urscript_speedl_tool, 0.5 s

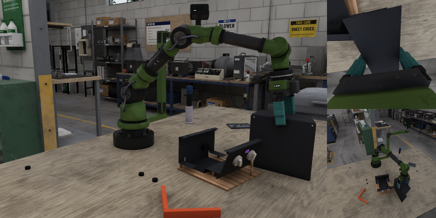R 386 209 884, 13 99 -11, 63 0 77, 88. Camera 378, 0 20 98, 100 0 0

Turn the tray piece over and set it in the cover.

speedl(in_tool([-0.005, 0.001, -0.028, 0.00, 0.00, 0.00]), a=5)
rq_move(42)
